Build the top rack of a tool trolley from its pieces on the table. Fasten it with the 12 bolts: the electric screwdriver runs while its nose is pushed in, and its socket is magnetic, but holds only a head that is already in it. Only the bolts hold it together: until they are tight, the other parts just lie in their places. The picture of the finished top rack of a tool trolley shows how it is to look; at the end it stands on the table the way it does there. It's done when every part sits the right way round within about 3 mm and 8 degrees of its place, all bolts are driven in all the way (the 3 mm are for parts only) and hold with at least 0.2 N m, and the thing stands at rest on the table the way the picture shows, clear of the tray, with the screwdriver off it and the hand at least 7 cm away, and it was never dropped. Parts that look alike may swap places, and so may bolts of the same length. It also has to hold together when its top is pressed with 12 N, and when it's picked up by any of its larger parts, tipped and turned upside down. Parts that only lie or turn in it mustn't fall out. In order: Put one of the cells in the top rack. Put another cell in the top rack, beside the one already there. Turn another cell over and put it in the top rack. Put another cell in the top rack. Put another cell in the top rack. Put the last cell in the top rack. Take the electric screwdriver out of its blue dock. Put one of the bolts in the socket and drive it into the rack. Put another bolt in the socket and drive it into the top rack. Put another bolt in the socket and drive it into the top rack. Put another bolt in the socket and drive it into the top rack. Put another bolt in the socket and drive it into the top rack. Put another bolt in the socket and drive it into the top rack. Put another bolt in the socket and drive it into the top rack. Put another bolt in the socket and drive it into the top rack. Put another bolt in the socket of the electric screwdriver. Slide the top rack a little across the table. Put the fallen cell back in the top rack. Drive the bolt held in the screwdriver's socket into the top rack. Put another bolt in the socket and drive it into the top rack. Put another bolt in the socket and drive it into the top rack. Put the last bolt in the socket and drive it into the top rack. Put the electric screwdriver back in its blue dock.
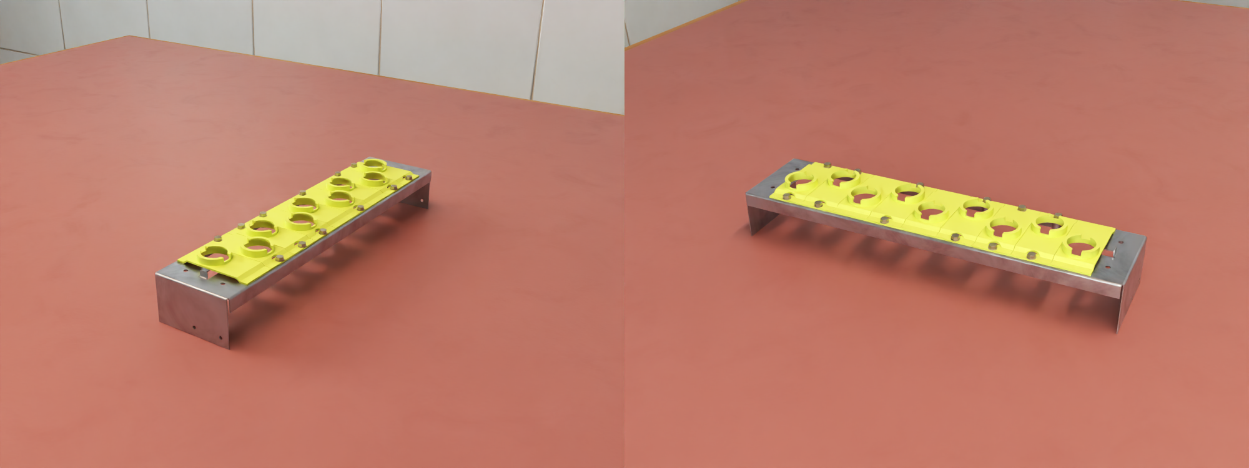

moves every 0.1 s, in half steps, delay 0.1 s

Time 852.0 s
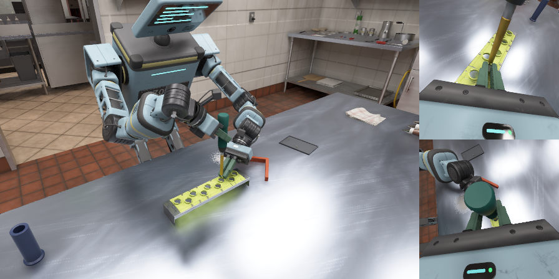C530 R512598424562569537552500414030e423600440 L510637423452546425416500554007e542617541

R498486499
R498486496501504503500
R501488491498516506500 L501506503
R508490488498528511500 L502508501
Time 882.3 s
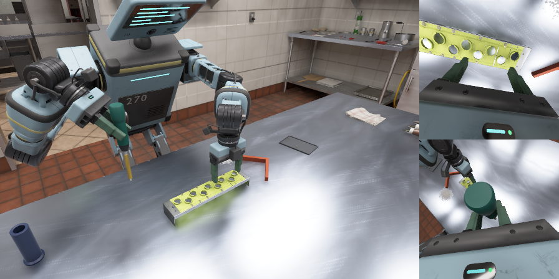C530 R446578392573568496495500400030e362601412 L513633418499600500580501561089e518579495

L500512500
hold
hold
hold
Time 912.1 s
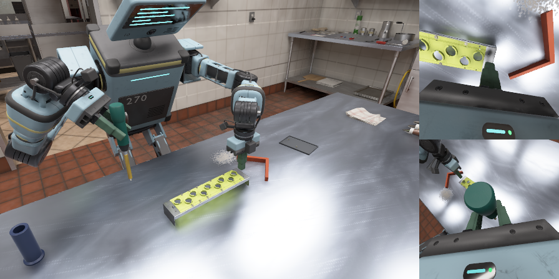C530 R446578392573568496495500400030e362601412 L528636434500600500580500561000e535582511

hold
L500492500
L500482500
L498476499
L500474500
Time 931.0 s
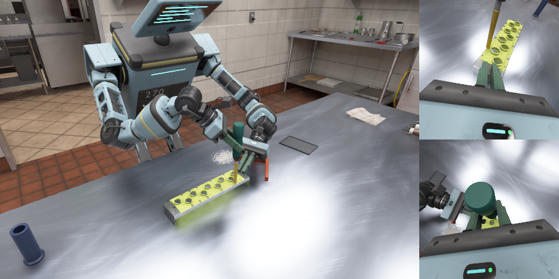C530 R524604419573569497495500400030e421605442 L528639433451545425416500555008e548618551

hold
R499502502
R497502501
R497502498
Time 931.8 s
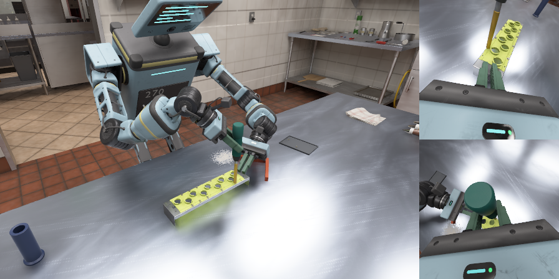C530 R524605419573568497495500400030e420606442 L528639433451545425416500555008e548618551

R500502500
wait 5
Re511510509
hold
hold
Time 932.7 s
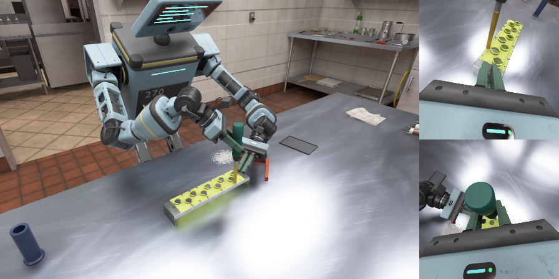C530 R524605419573568496495500400030e421607442 L528639433451545425416500555008e548618551

hold
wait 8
R500506500
R500508500
hold
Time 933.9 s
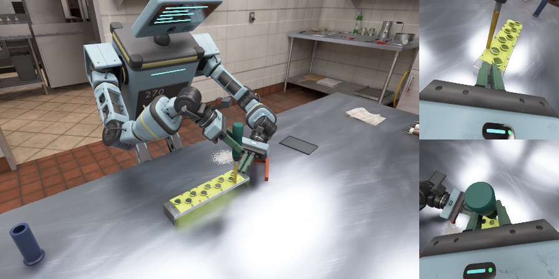C530 R524605419573568496495500400030e421607443 L528639433451545425416500555008e548618551

R501508498
hold
R501508498
R500510500
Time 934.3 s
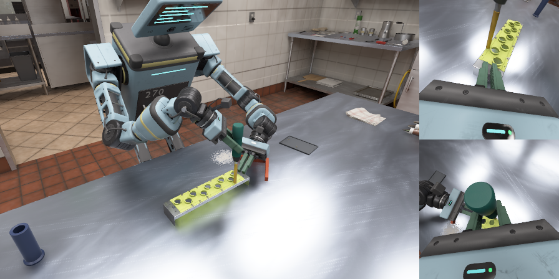C530 R524605419573568496495500400030e421607443 L528639433451545425416500555008e548618551

hold
hold
hold
R501510498
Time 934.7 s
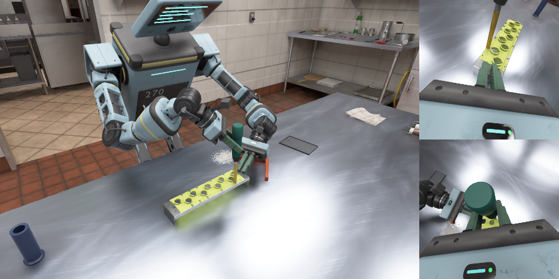C530 R524605419573568496495500400030e421608443 L528639433451545425416500555008e548618551

hold
hold
hold
R501510498
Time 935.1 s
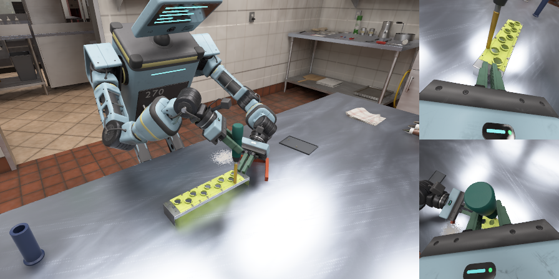C530 R524606419573568496495500400030e421608443 L528639433451545425416500555008e548618551

hold
hold
R501510498
hold
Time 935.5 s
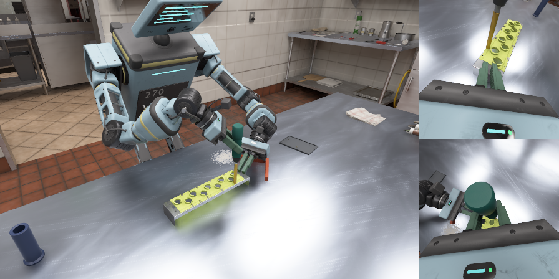C530 R524606419573568496495500400030e421608443 L528639433451545425416500555008e548618551

hold
hold
R501510498
hold
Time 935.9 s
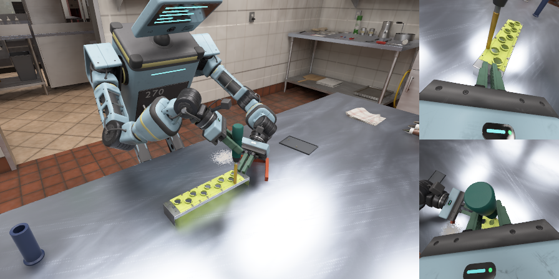C530 R524606419573568496495500400030e421608443 L528639433451545425416500555008e548618551

hold
R501510498
hold
hold
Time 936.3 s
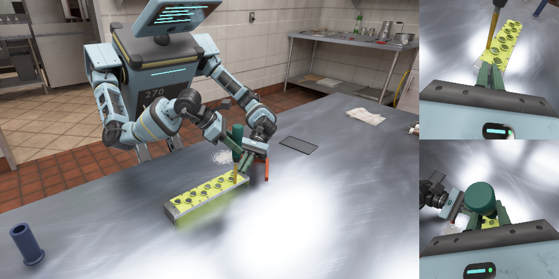C530 R524606419573568496495500400030e421608443 L528639433451545425416500555008e548618551

R501510498
hold
hold
hold
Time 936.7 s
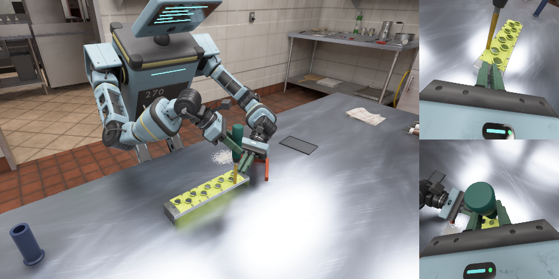C530 R524606419573568496495500400030e421608443 L528639433451545425416500555008e548618551

R501510498
hold
hold
hold
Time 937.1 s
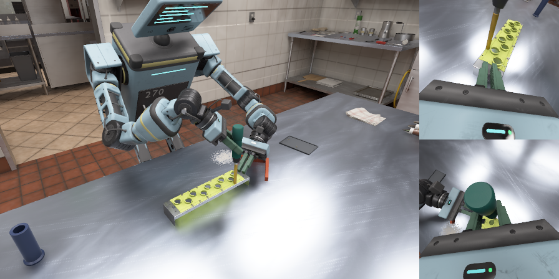C530 R524606419573568497495500400030e421608443 L528639433451545425416500555008e548618551

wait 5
R501510498
hold
Re513516516
hold
hold
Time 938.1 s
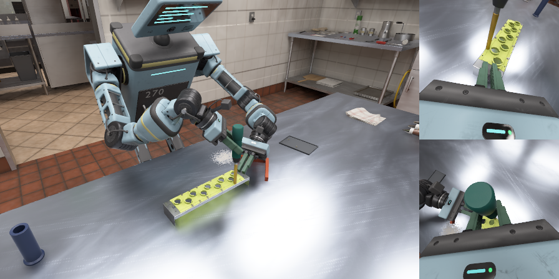C530 R524606419573568496495500400030e422609444 L528639433451545425416500555008e548618551

hold
hold
hold
hold
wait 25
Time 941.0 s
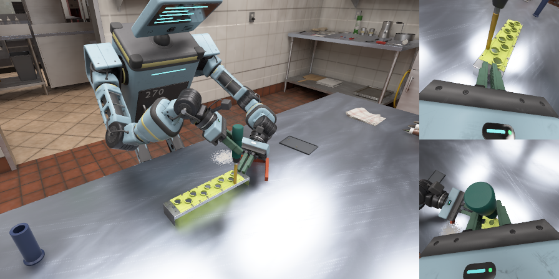C530 R524606419573568496495500400030e423610445 L527639433451545425416500555008e548618551

hold
hold
hold
hold
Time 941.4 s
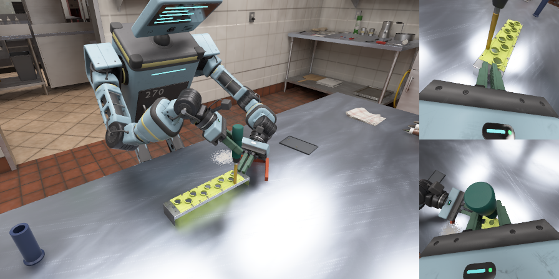C530 R524606419573568496495500400030e423610445 L527639433451545425416500555008e548618551

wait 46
R501506498
R501502498
R501498498
R501492498
R500484500
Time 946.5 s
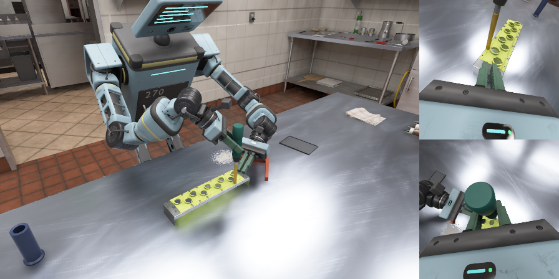C530 R524605419573568497495500400030e423609445 L528639433451545425416500555008e548618551

R500470500
R499458502
R499460502 L501506503
R500462500 L501500503e506492502
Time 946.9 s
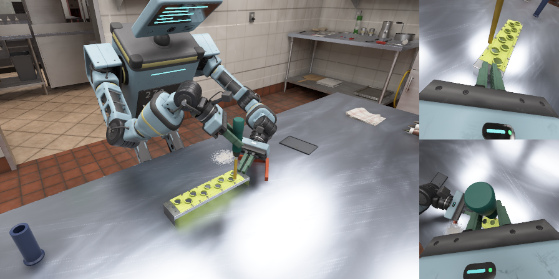C530 R524600420572569497495500400030e424606444 L528639433451545425416500555008e548618551

R501472498 L506490509
R500482500 L512478515
R500490500 L517468526
L523462537501500498500
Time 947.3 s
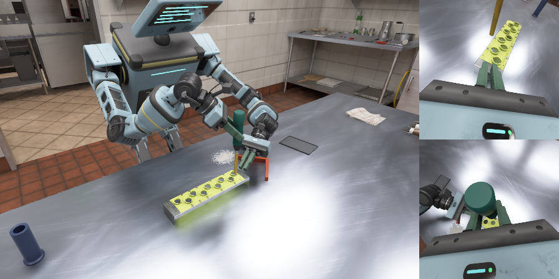C530 R524594419573569497495500400030e426602443 L529636436451546426416500555008e550616553

L535466545507500497500
L543476550513500494500
L555490558522500488500
L569506565533498483500e536448529
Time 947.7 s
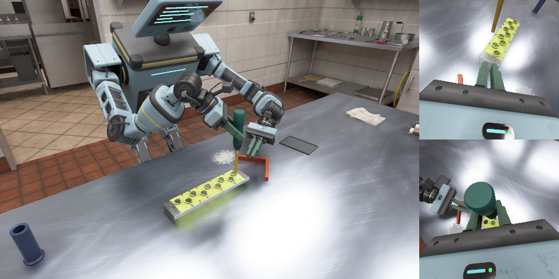C530 R524594419573569497495500400030e426602443 L538630446454553429416499554008e557612561

L575512567539498481500
L575514567541498479500
L580518568543496478500
L587516572544496477500
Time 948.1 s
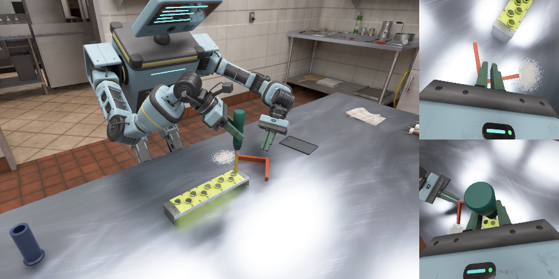C530 R524594419573569497495500400030e426602443 L554633461465577447414497552008e564601566

L587516575544496477500
L587516575544496477500
L584514573543496476500e510462492
L579512569540496476500
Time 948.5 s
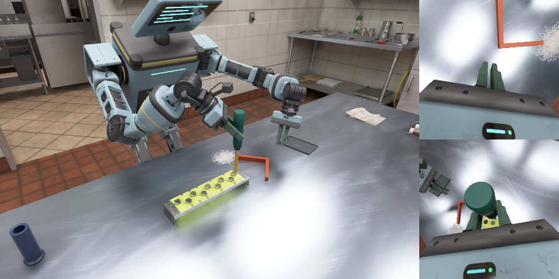C530 R524594419573569497495500400030e426602443 L574636477482595475412496547008e567592566

L580512570541496475500
L582512572543496476500
L573518563539496478500
L559524552531498479500
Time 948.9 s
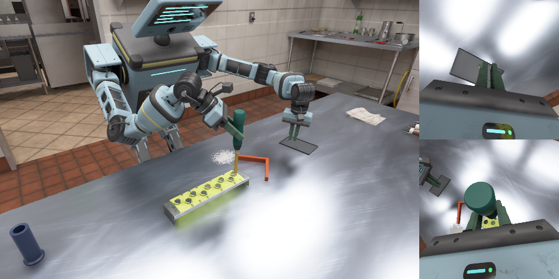C530 R524594419573569497495500400030e426602443 L592639493500600505410498543008e568586563

L540530534521500487500e498498489
L521532519512500493500
L509528508505500496500
L502520501
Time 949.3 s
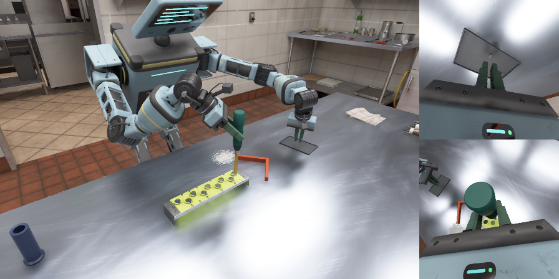C530 R524594419573569497495500400030e426603443 L600645499508598519409500542008e567586561

L500512500
hold
L499502502
hold
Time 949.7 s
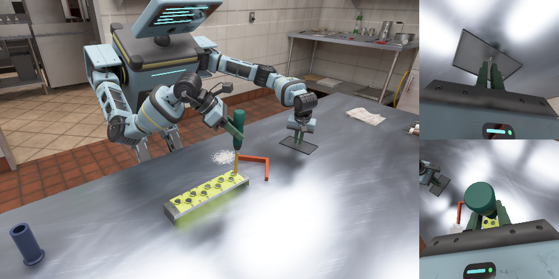C530 R524594419573569497495500400030e426602443 L600647499509598519409500542008e567587561

L500500500
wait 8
L500502500
L501506503
L501512503
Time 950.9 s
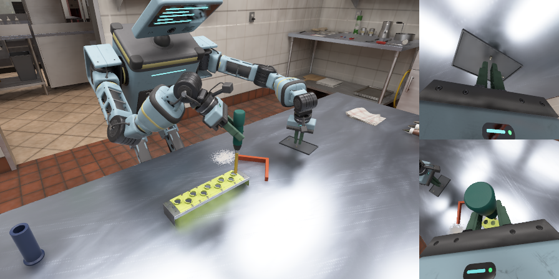C530 R524594419573569497495500400030e426603443 L600647499509598519409500542008e567588561

L500514500500498500500
L498512499
L498508499
L500506500
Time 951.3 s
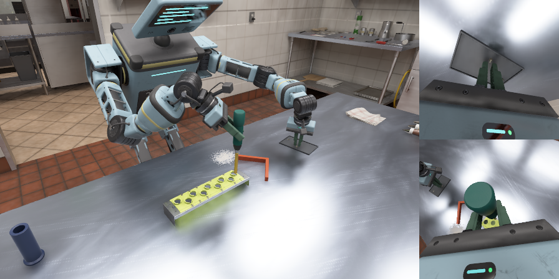C530 R524594419573569497495500400030e426603443 L600650499508598519409500542008e566589560

hold
hold
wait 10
L499500497
hold
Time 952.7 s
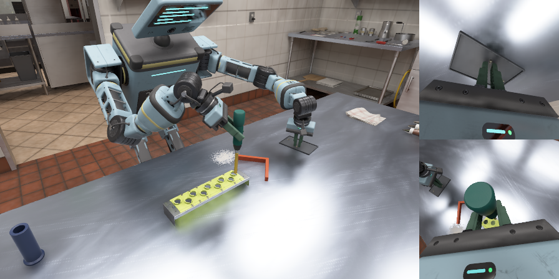C530 R524594419573569497495500400030e426603443 L600651499509598519409500542008e566589560

L500502500
L500502500500500500503
L500502500500500500503
L500502500500500500496
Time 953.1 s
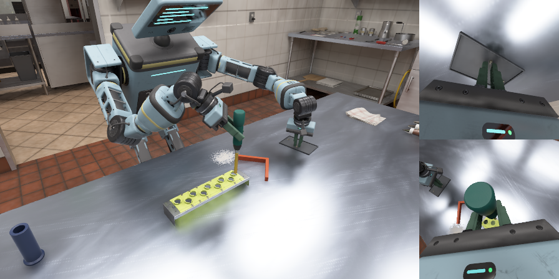C530 R524594419573569497495500400030e426603443 L600651499509598519409500542011e566589560

hold
L499502502500500500495
hold
hold
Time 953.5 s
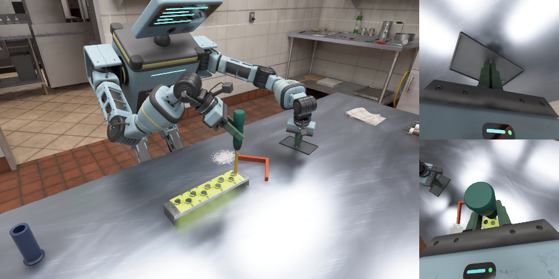C530 R524594419573569497495500400030e426603443 L600651499509598519409500542002e566589560

hold
hold
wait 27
R501498503500504500500 L500498500
R503498507502510501500 L500488500
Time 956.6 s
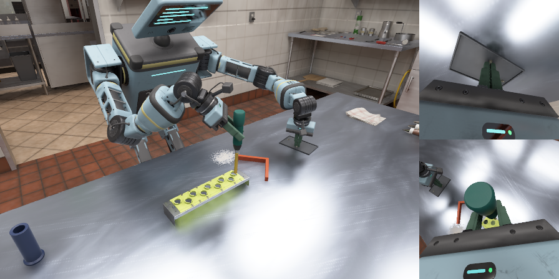C530 R524594419573569497495500400030e426603443 L600651499509598519409500542001e566589560

R506500516501524503500 L497474498497500501500
R511500524499538504500 L493464493496500502500
R513502531499550504500 L477460480488502507500
R514502533501558503500 L457460464479504513500
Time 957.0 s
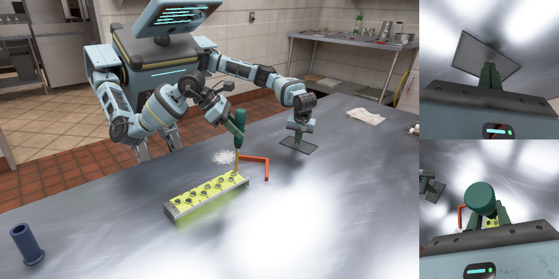C530 R526594422569570484477500403030e428604445 L599646498508598517409500542002e567588561

R514502533498554499500 L438470452469504521500e505498518
R513504528498548496500 L424480437462504525500
R508506520498536496500 L417486430457504524500
R504506512498520496500 L417488430457504524500
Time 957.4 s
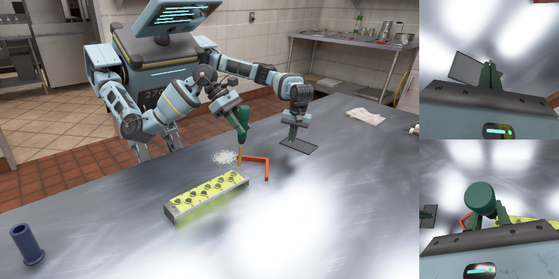C530 R529595429558570458441500419030e436604451 L586639488495600496411497545001e568587564

R501502506499508497500 L418484428456504526500
R501500503500502500500 L415482426455504528500e493530510
L410482426453504527500
L410480426453504524500
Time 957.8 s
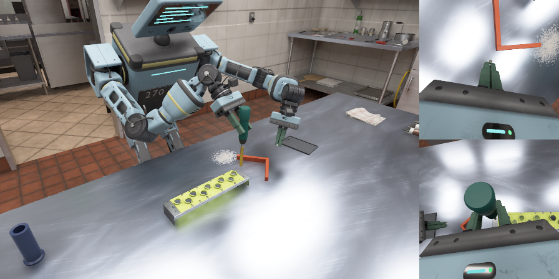C530 R529596430554569452433500426030e438605453 L567636472475590465413495549001e567594567

L413480428453504524500
L418480431456504523500
R500498500 L423486435459504521500e476546489
L428494435462502518500
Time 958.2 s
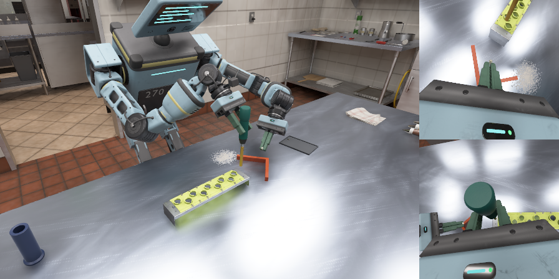C530 R529596431554569452433500426030e438605453 L548631457459568439415497553001e563604566

L438506442471500514500
L451520448481500511500
L463526454489500505500
L472528459
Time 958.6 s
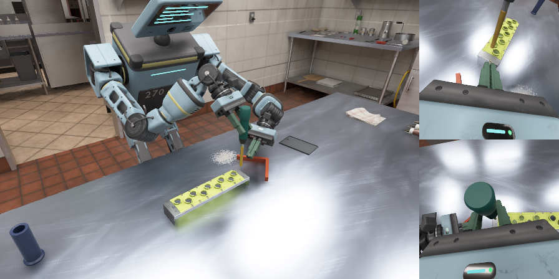C530 R529596431554569452433500426030e438605453 L535632444452548427416499554001e556614561

L477522466
L481516471
L486512478
L489512483
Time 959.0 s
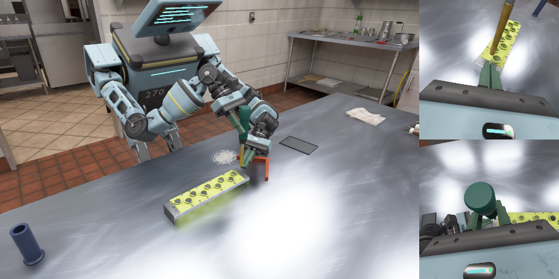C530 R529596430554569452433500426030e438605453 L529637436452546426416500554001e551616553

L494510491
L498508496
L498508499
L500508500
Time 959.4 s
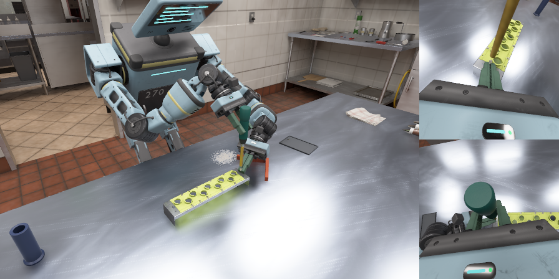C530 R530596430554569452433500425030e438605453 L528639433452546426416500554001e549617551

hold
L500510500
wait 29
R500502500
R501506498
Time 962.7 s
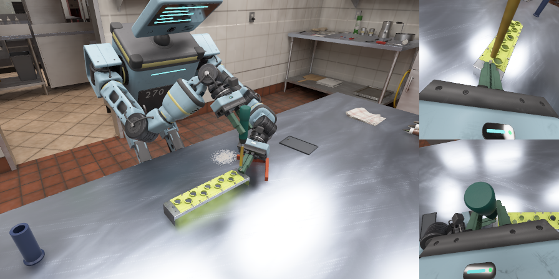C530 R529596431554569452433500425030e438605453 L528639433452546425416500554001e549617551

R501510498
R501512498
R502512501 L499508502
R502508501
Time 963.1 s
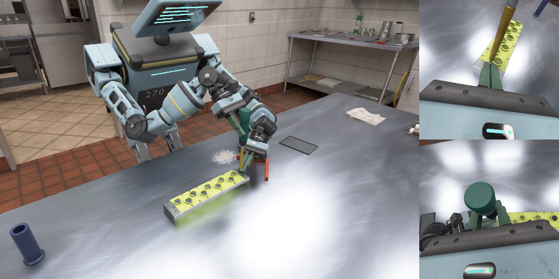C530 R530599431554569452433500425030e438606453 L528639433452546425416500554001e549617551

R500504500
hold
hold
hold
hold
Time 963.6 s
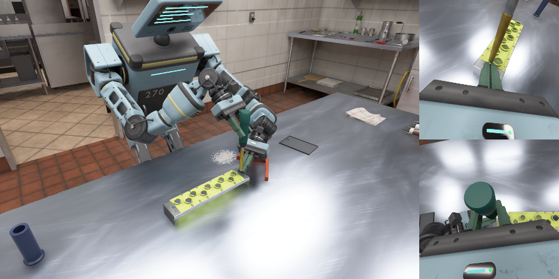C530 R530600431554569452433500425030e438607453 L528639433452546425416500554001e549617551

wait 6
R500500500
R500502500
hold
R501504498
R502502497
R503502499
hold
R502502501
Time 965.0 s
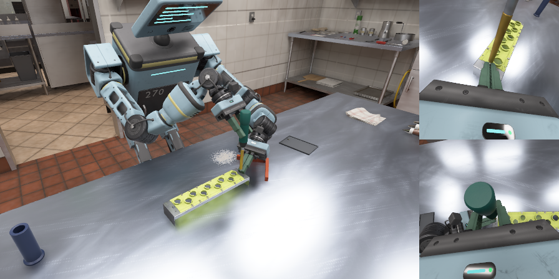C530 R530600431554569452433500426030e438607454 L528639433452546425416500554001e549617551

R499500502
R498500499
hold
R499500497
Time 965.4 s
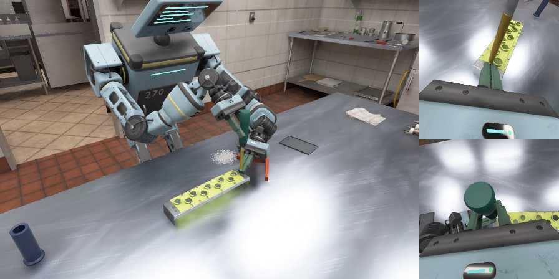C530 R530600431554569452433500425030e437607454 L528639433452546425416500554001e549617551

R501500498500498500500
R503502499500486500500
R503500502500472500500
R503500502500464500500
